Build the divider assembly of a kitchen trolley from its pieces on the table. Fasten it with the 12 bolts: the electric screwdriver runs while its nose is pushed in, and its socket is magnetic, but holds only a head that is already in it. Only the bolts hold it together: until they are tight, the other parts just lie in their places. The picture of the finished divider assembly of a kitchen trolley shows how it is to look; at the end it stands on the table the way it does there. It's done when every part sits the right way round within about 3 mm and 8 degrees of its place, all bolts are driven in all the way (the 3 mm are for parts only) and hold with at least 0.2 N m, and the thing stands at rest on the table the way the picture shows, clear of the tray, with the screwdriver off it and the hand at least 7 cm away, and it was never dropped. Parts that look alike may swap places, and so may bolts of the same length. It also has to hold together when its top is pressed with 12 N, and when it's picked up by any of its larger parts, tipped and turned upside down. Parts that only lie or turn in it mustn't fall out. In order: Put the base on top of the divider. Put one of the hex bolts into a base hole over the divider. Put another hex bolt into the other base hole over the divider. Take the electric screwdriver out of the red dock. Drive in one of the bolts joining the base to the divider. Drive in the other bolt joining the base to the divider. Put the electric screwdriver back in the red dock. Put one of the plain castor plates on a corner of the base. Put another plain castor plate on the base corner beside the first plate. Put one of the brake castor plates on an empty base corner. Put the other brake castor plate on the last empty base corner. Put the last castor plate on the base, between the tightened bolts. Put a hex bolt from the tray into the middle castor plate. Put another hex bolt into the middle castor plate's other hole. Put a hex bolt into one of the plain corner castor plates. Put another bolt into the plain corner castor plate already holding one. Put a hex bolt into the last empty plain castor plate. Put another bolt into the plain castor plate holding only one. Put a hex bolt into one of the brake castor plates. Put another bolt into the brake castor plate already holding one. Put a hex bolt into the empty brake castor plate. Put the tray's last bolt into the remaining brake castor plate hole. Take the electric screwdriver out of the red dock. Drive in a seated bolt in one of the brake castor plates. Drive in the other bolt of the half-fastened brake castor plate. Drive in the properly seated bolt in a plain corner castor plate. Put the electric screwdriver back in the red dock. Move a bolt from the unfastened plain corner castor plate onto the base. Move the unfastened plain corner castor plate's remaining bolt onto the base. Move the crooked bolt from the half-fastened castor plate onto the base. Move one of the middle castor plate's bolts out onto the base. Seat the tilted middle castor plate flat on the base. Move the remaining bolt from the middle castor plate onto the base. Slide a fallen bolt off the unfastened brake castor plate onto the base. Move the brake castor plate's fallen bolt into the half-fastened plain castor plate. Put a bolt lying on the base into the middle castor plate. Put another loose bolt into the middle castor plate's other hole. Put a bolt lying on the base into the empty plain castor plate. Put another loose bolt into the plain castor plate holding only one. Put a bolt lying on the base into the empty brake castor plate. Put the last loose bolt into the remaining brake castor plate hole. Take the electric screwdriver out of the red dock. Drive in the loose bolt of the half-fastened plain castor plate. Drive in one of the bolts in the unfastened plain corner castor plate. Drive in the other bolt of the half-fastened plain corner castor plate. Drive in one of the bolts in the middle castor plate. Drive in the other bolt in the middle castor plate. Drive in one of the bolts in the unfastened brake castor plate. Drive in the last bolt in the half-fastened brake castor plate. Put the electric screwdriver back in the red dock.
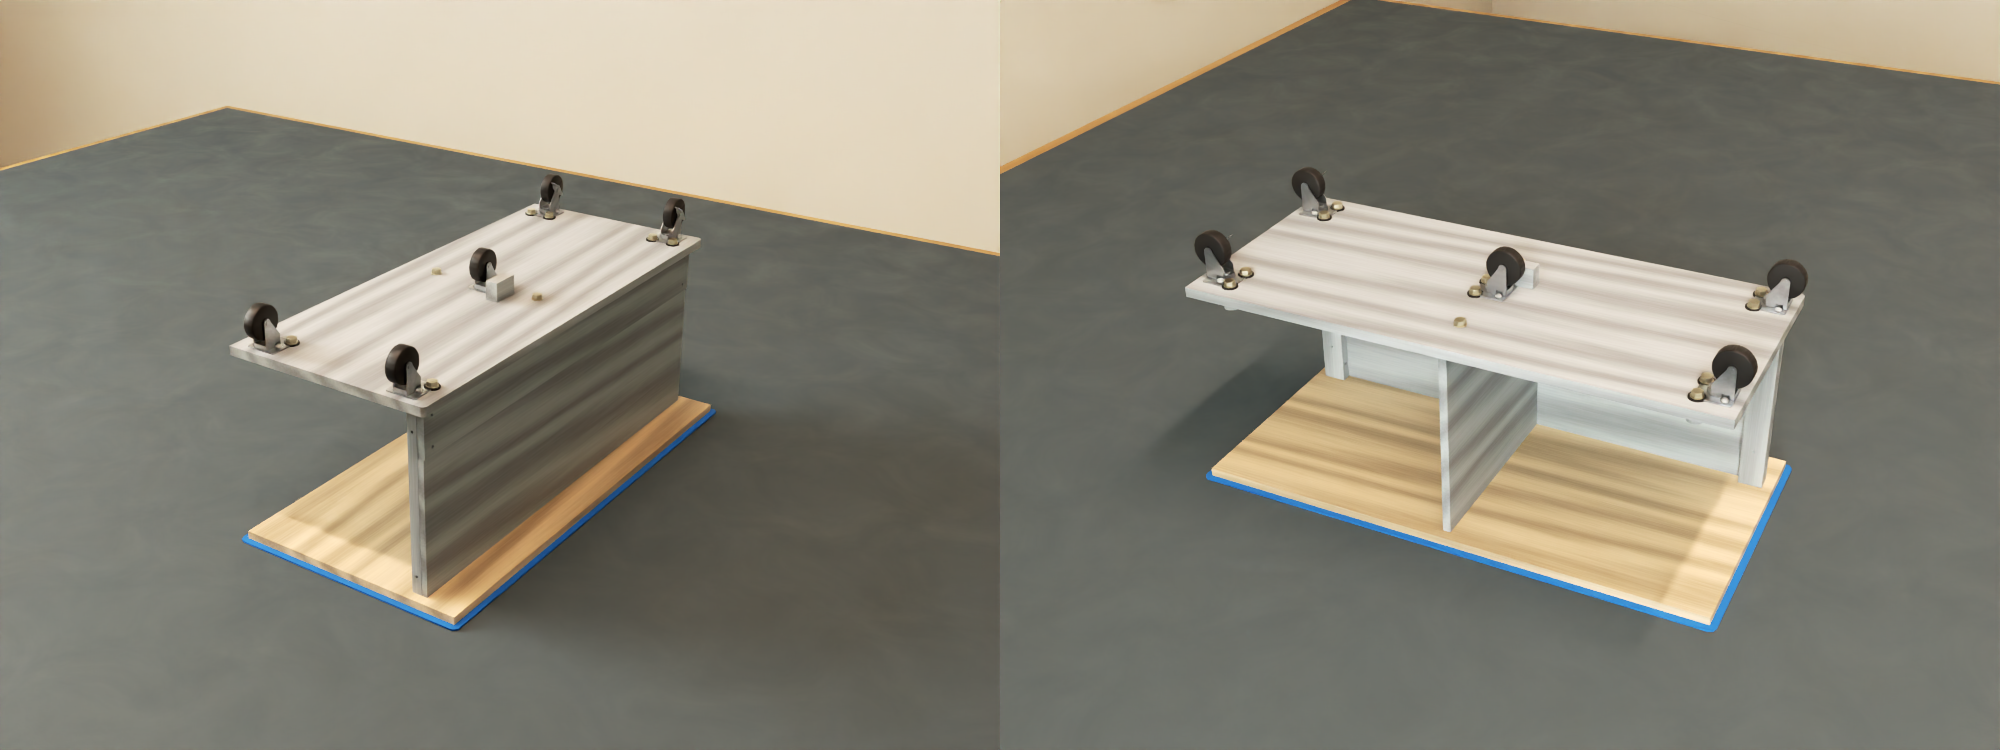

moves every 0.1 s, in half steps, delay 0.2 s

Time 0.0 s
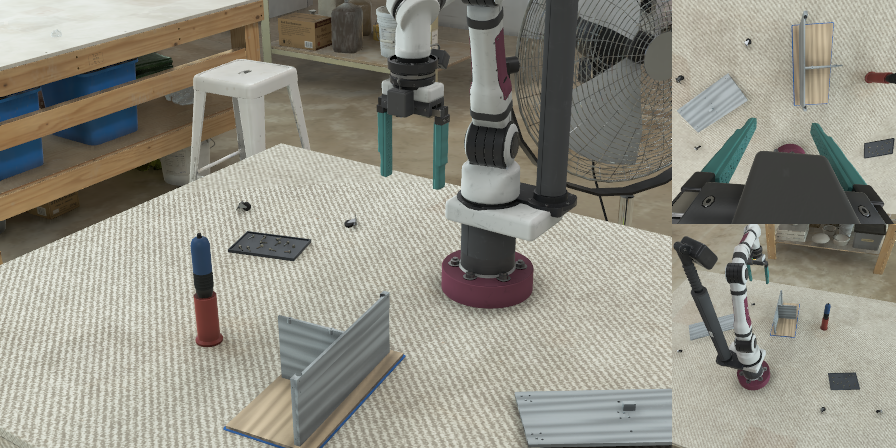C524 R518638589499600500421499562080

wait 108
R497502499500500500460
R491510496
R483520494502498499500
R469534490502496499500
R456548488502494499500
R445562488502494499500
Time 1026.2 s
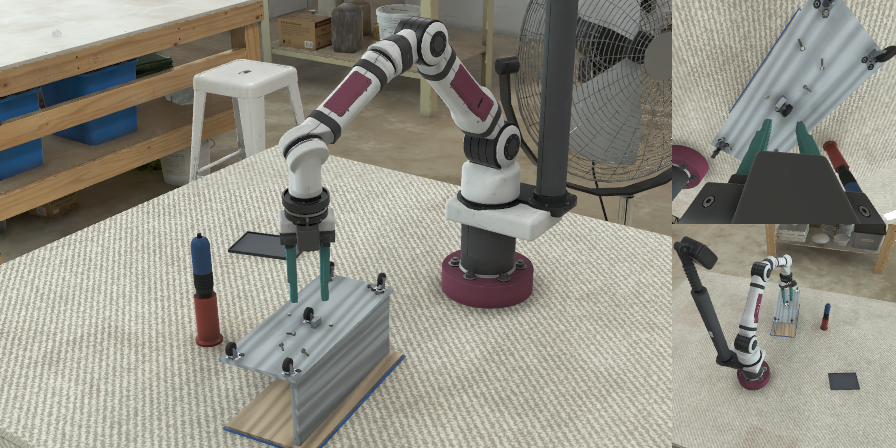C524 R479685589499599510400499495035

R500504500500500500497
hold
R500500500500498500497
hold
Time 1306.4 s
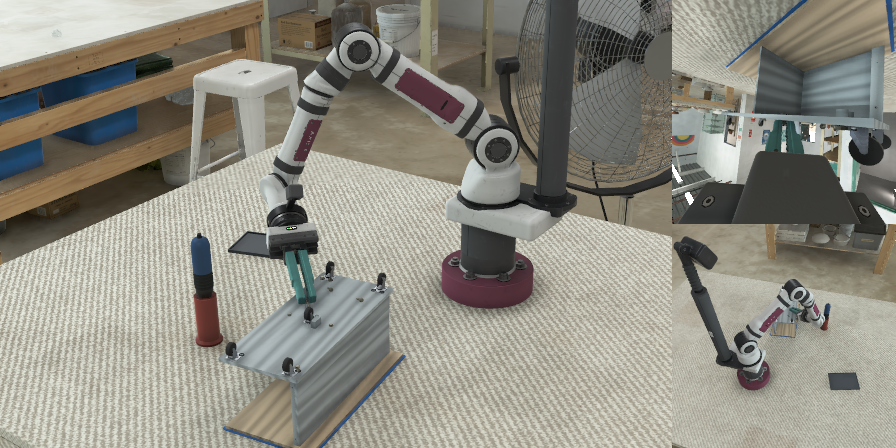C524 R478691599520539410598501522006

R500486500
R501476497501496502500
R500470493502490508500
R498472489507482517500
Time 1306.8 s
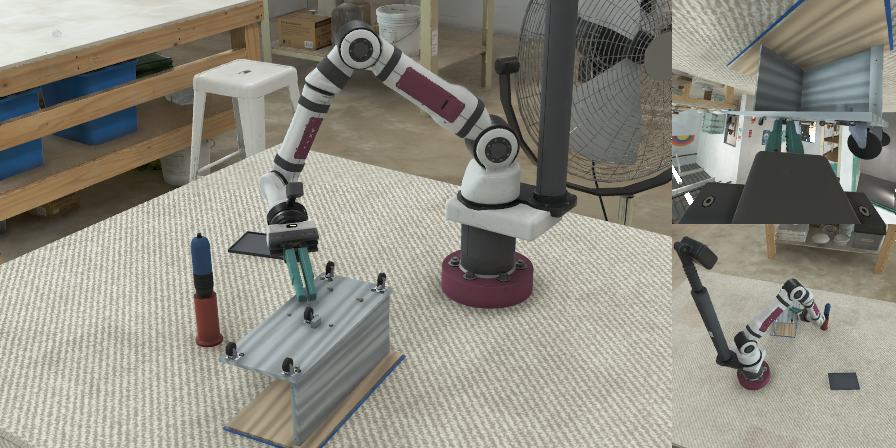C524 R478690599520540410598501522006

R497476483511470526500
R497484479514460536500
R496488477516454539500
R495490475518452543500
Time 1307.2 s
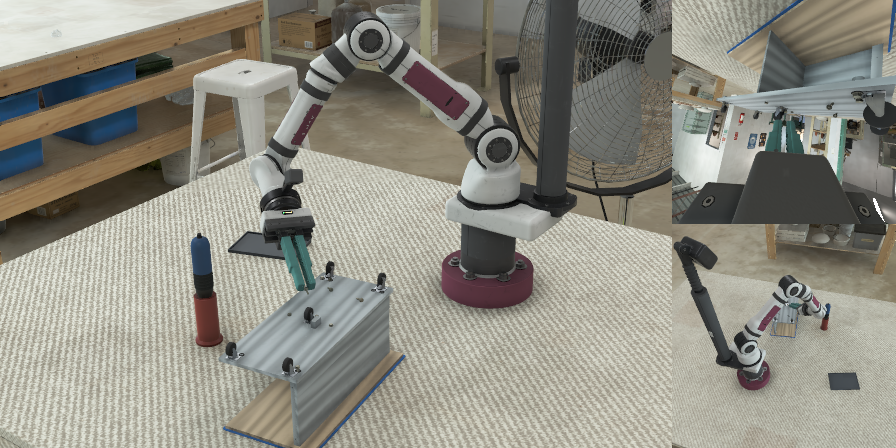C524 R478684597526547416593510535006

R494492473519452545500
R489494474521452544500
R484496472521452544500
R479498468521452544500
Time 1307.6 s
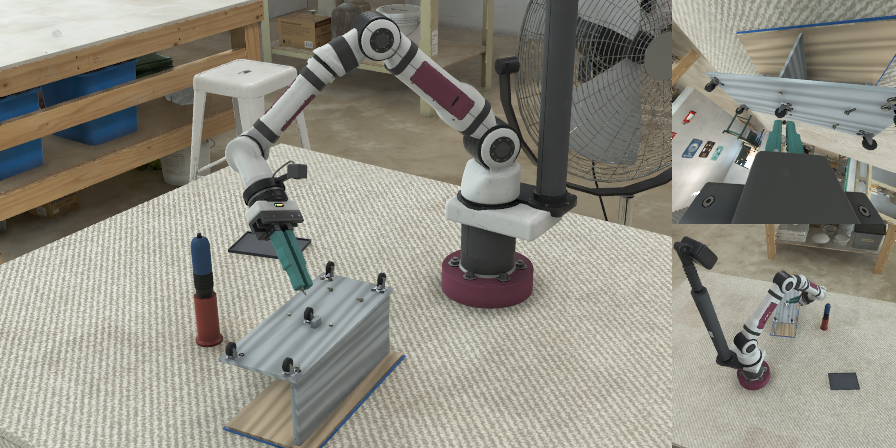C524 R477682592536566434569530566006

R475498464521452544500
R468500461521454544500
R462502455522454545500
R457502449523456547500
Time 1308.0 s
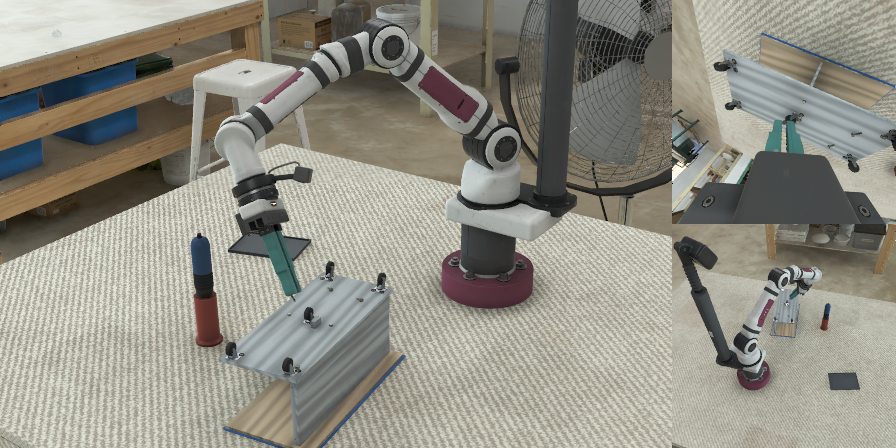C524 R472681585531585458529534590006

R455504445523458547500
R454506441520458546500
R458510443520462542500
R466516453517472537500
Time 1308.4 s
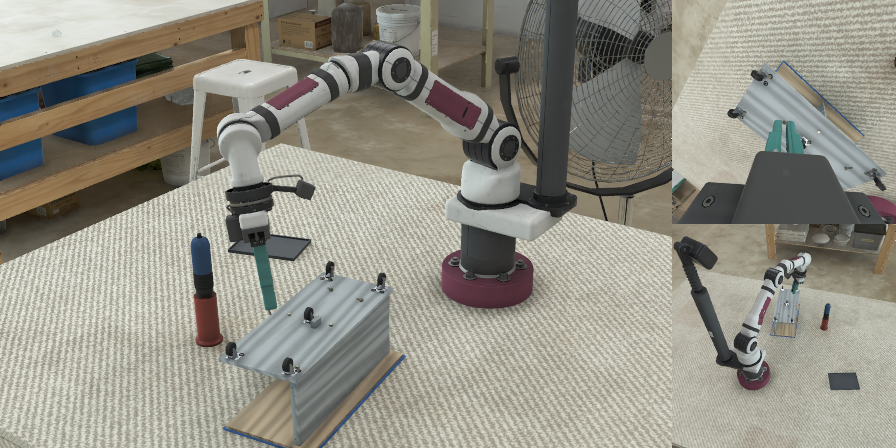C524 R464681575510597480488521597006

R475524464511482526500
R483528478505490516500
R490528490501494506500
R496522498
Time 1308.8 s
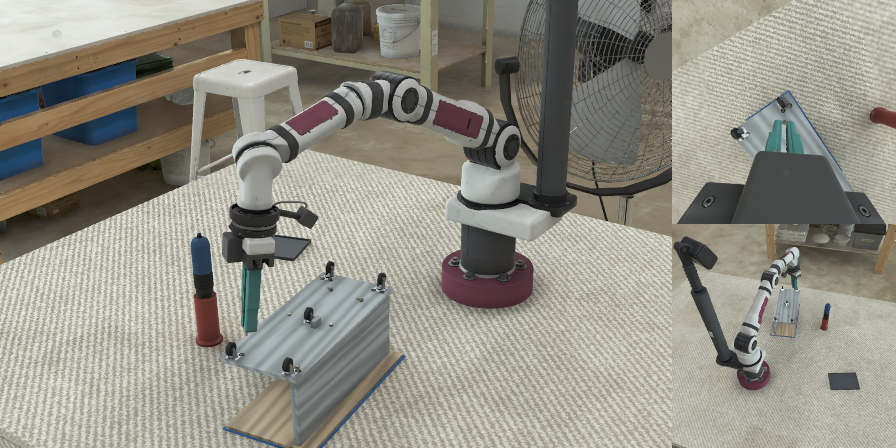C524 R456684565488599492464503593006

R498512501
hold
hold
hold
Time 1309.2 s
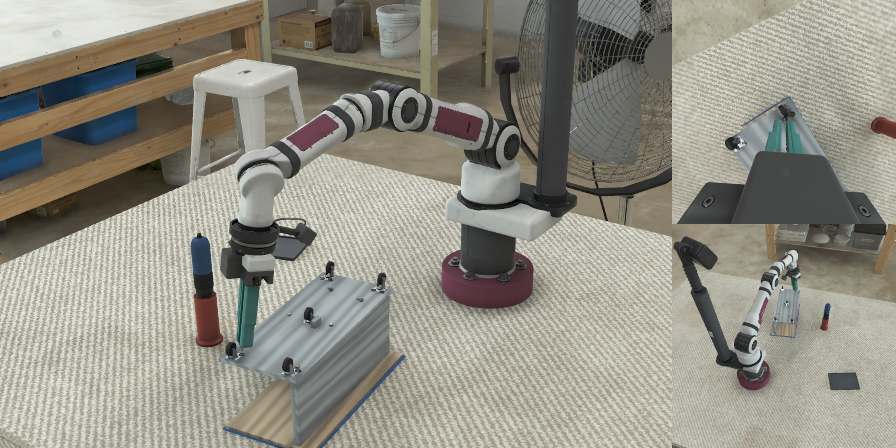C524 R455688563485599492461502592006

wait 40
R499504498
R499508498501500502500
R500508500
R501506502
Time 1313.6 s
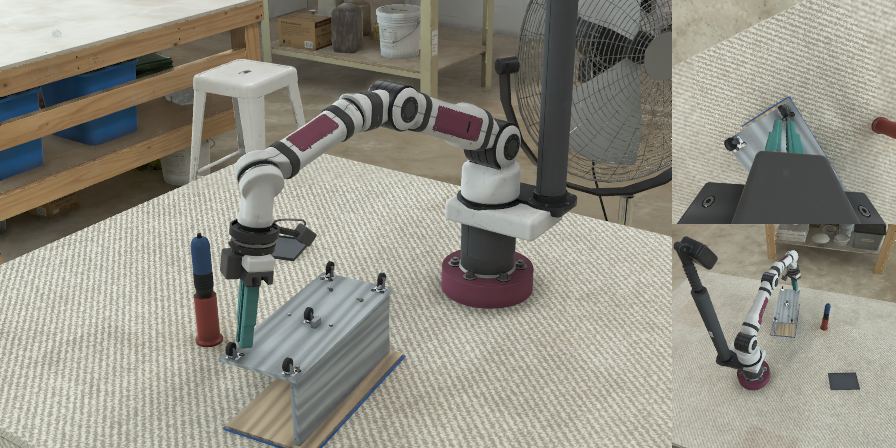C524 R455689563485599492461502592006

R500506500
R500506500
R500504500
hold
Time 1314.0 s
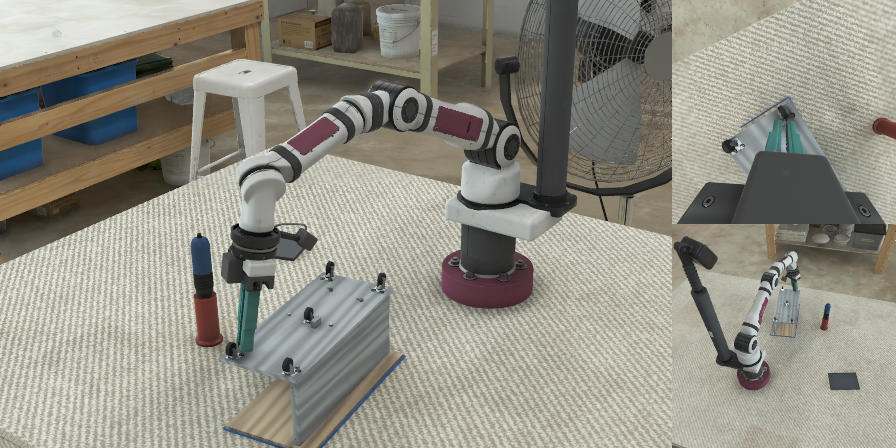C524 R455690563485599492461501592006

hold
hold
hold
hold
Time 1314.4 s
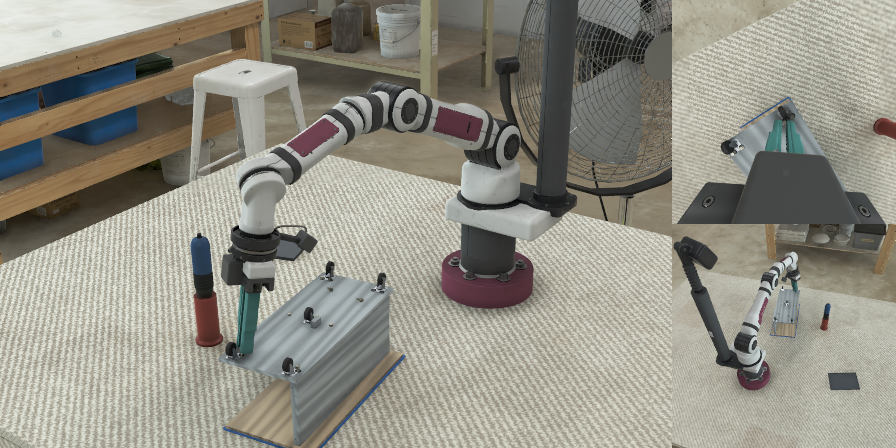C524 R455691563485599492461501592006

hold
hold
R500502500
R501502497
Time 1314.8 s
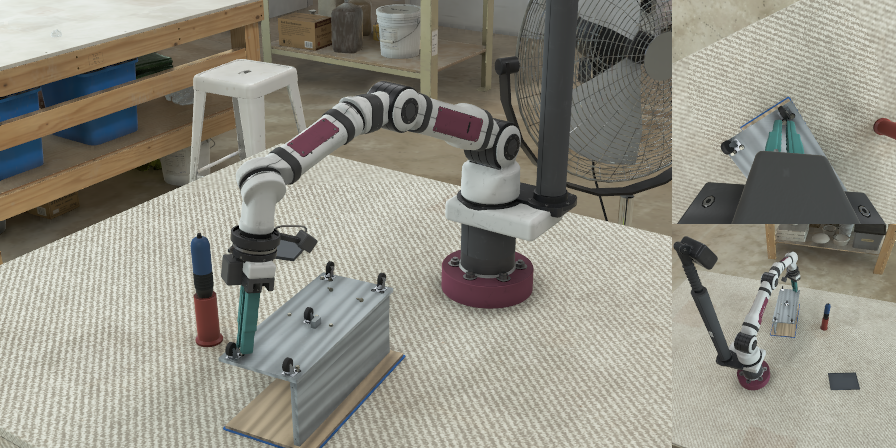C524 R455691563485599492461501592006

R501504497
hold
R500504500
R500504500
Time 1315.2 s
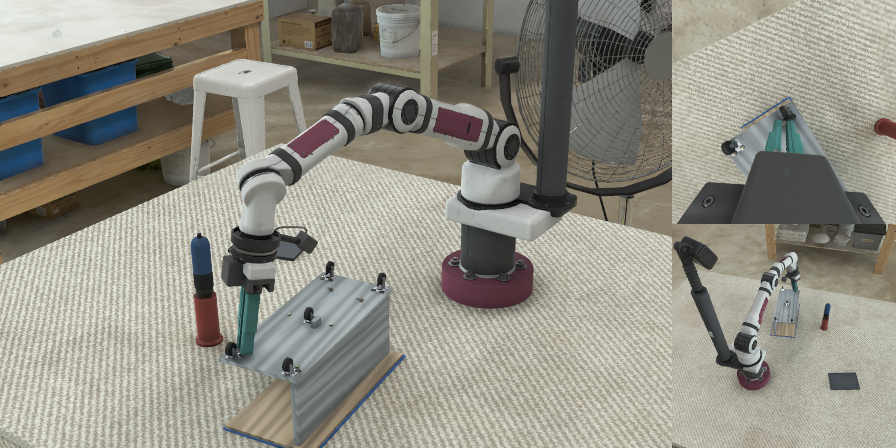C524 R455691563485599492461501592006

hold
R500504500
hold
hold
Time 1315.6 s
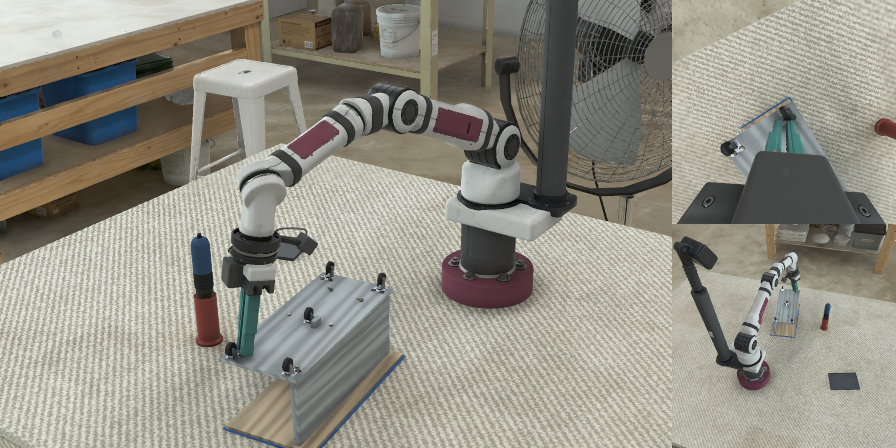C524 R455691563485598492461501592006

hold
hold
hold
hold
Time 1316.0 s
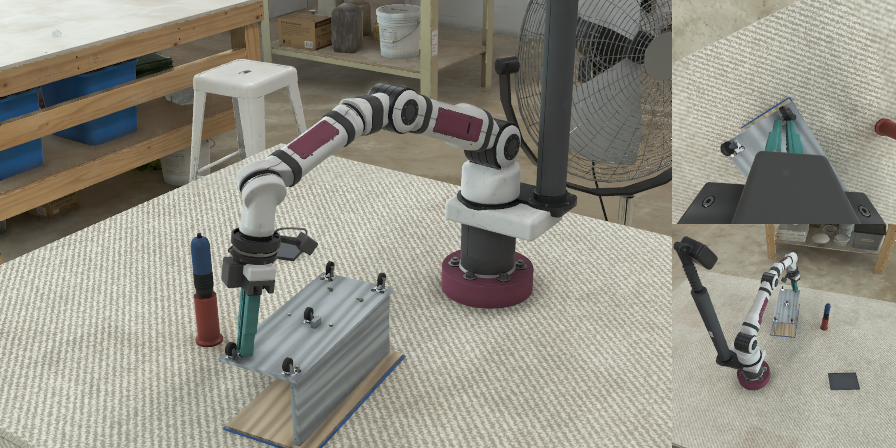C524 R455691563484598492461501592006

hold
hold
hold
R501504502
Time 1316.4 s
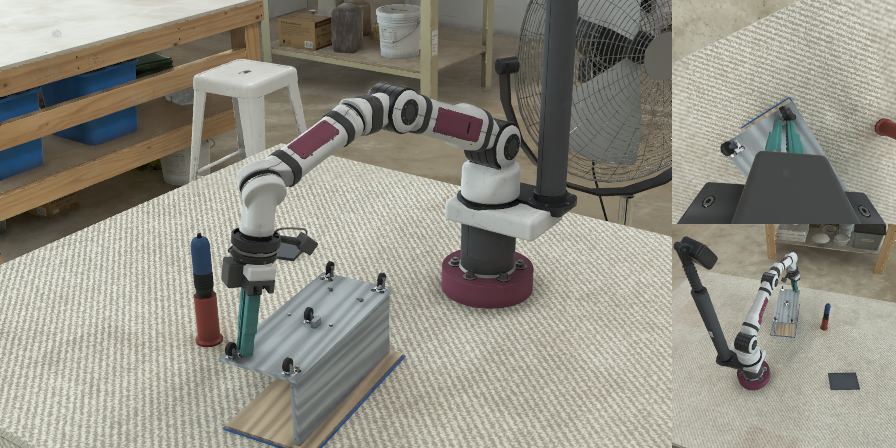C524 R455691563484598492461501592006

R499504503501504497500
R499504503501508497500
R498502501500512500500
R498502501500516500500
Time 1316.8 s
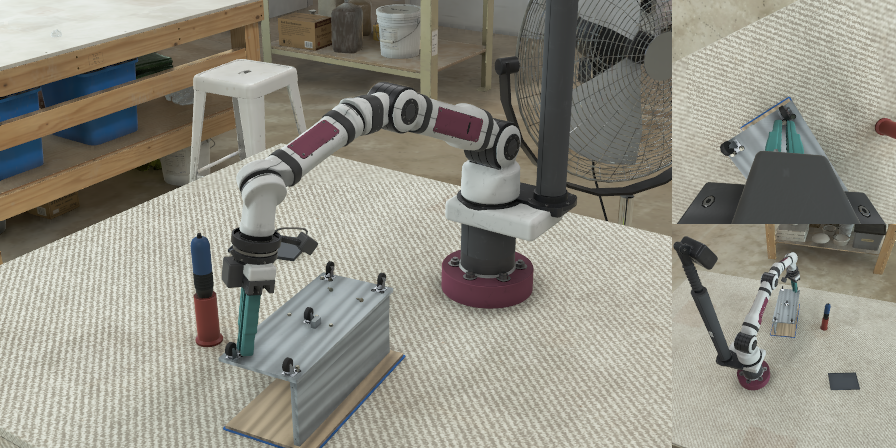C524 R455691563485599493462501593006

R500502500500518500500
R500502500500520500500
R500502500500520500500
R500502500500518500500
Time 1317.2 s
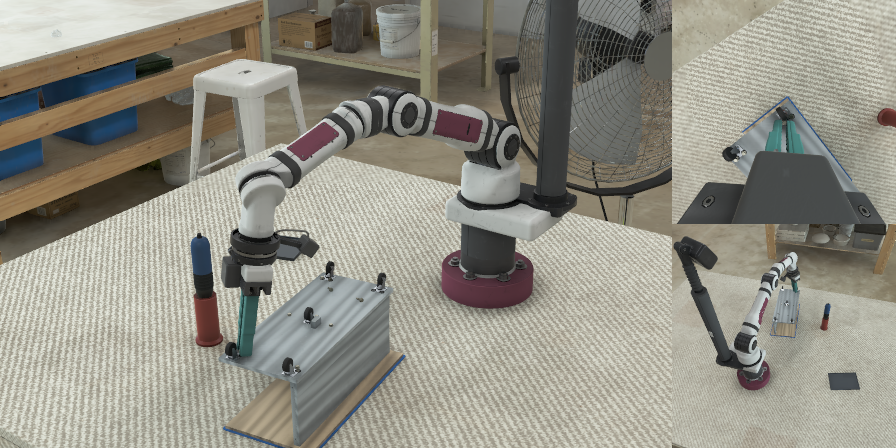C524 R455692563484599494472501596006

R500502500500512500500
hold
hold
hold
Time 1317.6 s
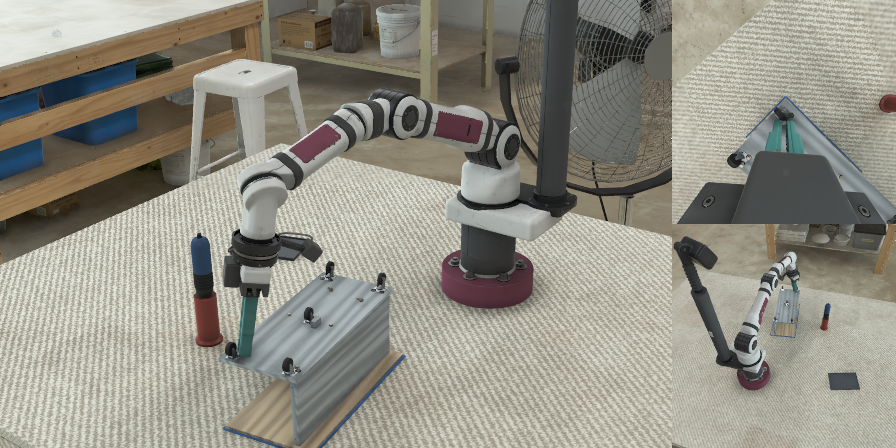C524 R455692563484599496484502599006

hold
hold
hold
hold
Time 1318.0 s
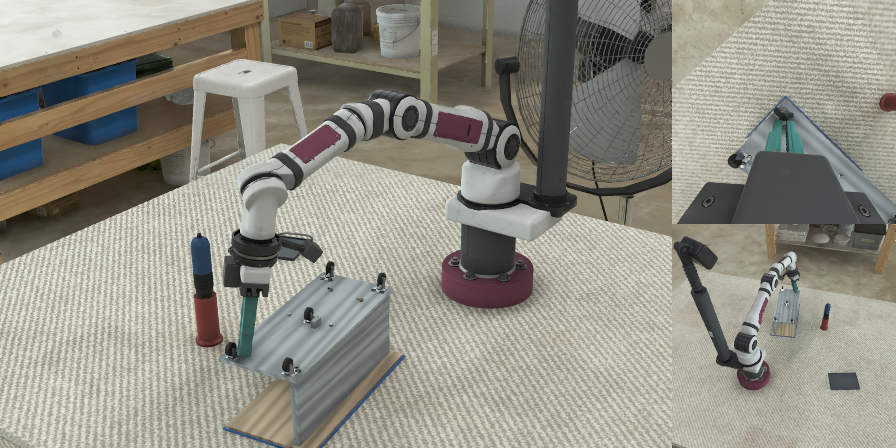C524 R455692563484599496485502599006

hold
hold
hold
hold
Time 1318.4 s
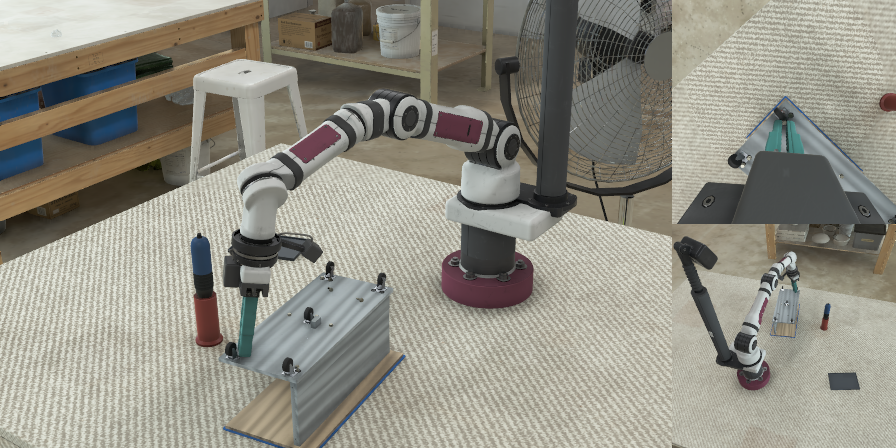C524 R455692563484599496485502599006

hold
hold
hold
hold
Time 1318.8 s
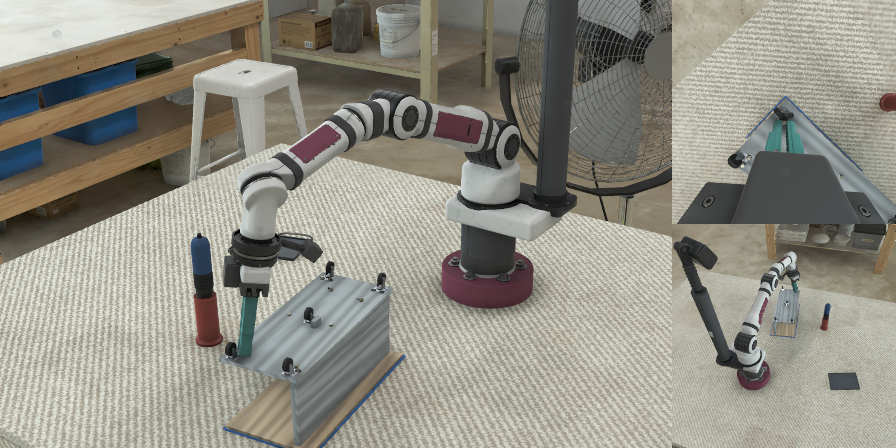C524 R455692563484599496485502599006

hold
hold
hold
hold
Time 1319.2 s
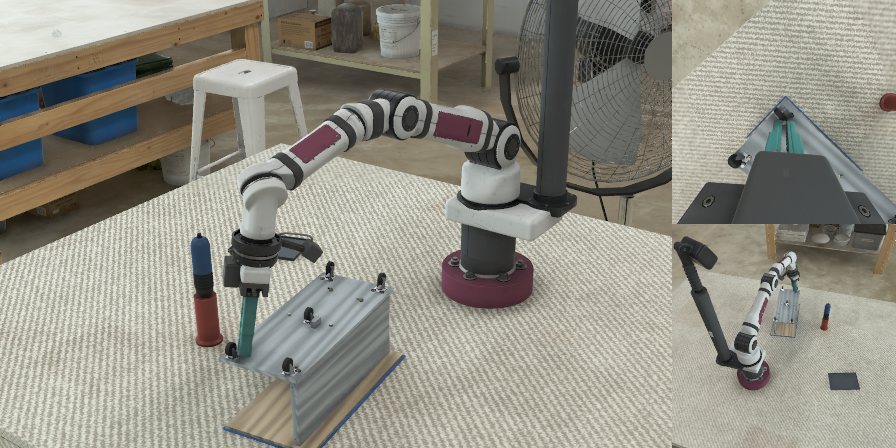C524 R455692563484599496485502599006

hold
hold
hold
hold
